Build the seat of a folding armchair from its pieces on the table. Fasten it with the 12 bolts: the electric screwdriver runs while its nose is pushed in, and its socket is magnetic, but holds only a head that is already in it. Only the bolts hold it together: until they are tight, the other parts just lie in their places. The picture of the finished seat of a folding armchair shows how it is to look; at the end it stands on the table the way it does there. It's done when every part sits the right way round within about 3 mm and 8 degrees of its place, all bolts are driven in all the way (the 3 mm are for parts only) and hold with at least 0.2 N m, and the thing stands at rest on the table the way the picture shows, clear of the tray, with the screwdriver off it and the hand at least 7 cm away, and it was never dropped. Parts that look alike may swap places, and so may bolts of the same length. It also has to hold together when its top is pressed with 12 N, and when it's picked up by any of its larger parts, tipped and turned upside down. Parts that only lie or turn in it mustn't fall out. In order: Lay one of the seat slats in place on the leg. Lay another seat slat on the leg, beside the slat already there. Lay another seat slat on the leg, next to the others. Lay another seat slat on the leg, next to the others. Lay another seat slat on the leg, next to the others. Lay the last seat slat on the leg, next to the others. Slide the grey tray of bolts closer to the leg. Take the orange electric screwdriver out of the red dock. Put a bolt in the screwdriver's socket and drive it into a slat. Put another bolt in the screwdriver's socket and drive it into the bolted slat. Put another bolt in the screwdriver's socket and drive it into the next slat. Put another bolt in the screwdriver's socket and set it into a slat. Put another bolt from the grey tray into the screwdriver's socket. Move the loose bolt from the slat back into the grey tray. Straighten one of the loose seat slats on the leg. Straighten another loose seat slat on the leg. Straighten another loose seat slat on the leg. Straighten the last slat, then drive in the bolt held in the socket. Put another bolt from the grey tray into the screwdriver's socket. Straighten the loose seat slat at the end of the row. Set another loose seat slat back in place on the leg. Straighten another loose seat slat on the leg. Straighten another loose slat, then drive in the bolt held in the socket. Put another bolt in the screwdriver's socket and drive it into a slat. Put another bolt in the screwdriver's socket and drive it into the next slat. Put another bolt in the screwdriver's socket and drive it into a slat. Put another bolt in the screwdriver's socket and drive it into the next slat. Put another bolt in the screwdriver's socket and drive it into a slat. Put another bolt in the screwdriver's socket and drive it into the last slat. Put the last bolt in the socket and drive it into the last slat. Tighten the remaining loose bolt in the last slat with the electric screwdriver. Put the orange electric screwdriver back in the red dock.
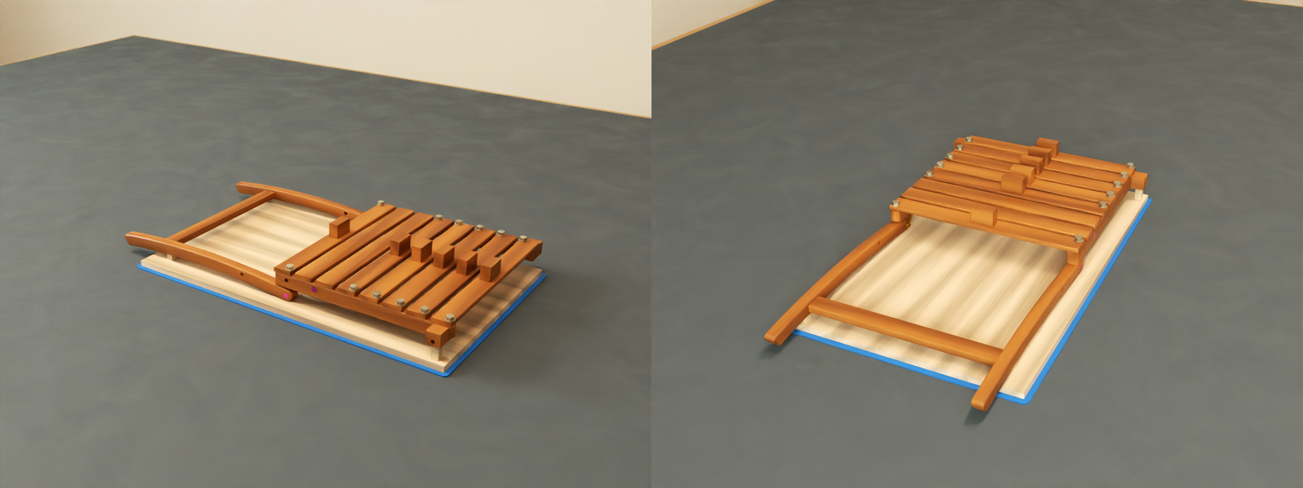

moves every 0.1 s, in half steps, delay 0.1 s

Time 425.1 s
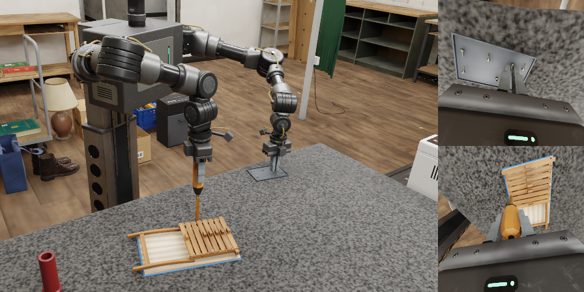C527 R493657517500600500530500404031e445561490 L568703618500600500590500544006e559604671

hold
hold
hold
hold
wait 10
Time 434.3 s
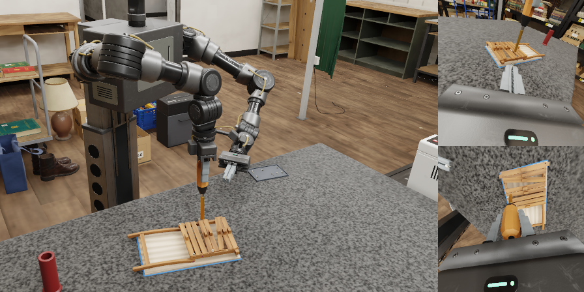C527 R496654514500600500530500404031e445559490 L515680554467518407406500533002e551628666

hold
hold
hold
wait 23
R495500506
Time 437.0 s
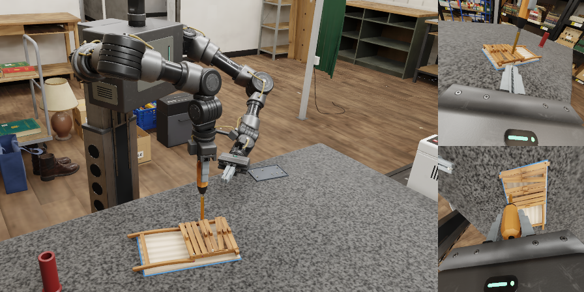C527 R496654514500600500530500404031e445559490 L514680554466516407406500534002e550629666

R493502511
R493504513
R493504513
R493504511
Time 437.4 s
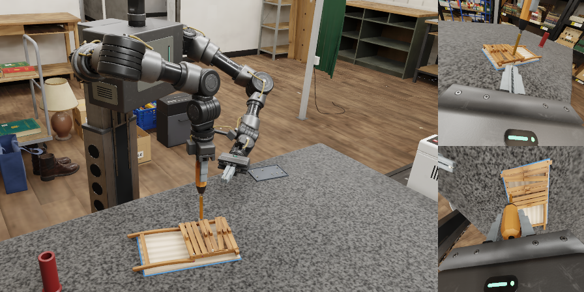C527 R494655516500600500529500404031e446560490 L514680554466516407406500534002e550629666

R495504508
R500502502
hold
hold
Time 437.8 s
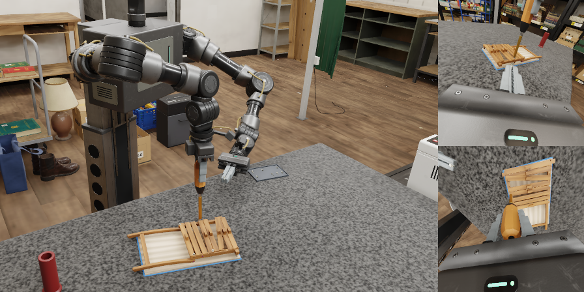C527 R494656517500600500530500404031e446560490 L514680554466516407406500534002e550629666

R500498500
R500498502
hold
R498498502
R496498502
R496498500
R498498498
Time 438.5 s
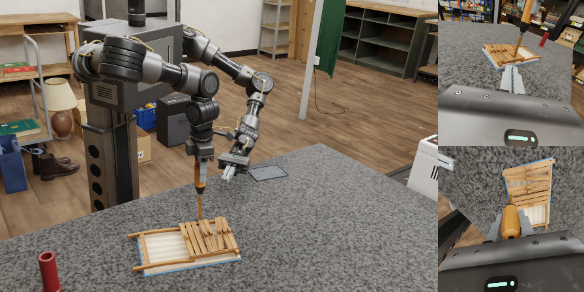C527 R494656517500600500530500404031e446561490 L514680554466516407406500534002e550629666

R502498498
hold
R502498502
R502498504
